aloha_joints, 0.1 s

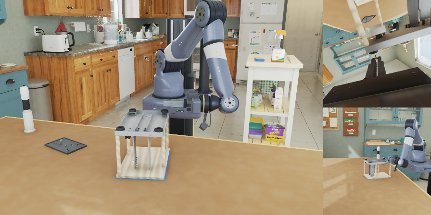R joints -47 61 93 -60 104 -22, 407 94 194, 24 -97 0, 97 24 0, 6. Torso joints 512. Base. Camera 1422 394 484, -92 -29 -28, -30 95 0
[-0.813, 1.066, 1.621, -1.049, 1.807, -0.390, 0.06, 0.512, 0.000, 0.000, 0.000]

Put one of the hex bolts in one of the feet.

[-0.818, 1.083, 1.622, -1.040, 1.800, -0.372, 0.00, 0.512, 0.000, 0.000, 0.000]
